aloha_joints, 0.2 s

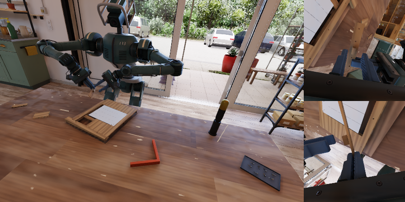R joints 87 41 -91 108 -67 63 39, 391 -36 154, -20 54 -82, 29 -77 -58, 3. L joints 81 53 -92 126 -107 31 98, 413 23 172, 29 -77 -57, 19 -54 82, 30. Torso joints 335. Base. Camera 1100 490 563, -85 -15 -51, -23 97 8
[1.410, 0.926, -1.610, 2.204, -1.862, 0.537, 1.702, 0.28, 1.524, 0.711, -1.596, 1.879, -1.162, 1.101, 0.689, 0.03, 0.335, 0.000, 0.000, 0.000]

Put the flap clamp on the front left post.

[1.393, 0.897, -1.628, 2.186, -1.916, 0.521, 1.735, 0.20, 1.514, 0.711, -1.603, 1.877, -1.171, 1.092, 0.683, 0.00, 0.341, 0.000, 0.000, 0.000]
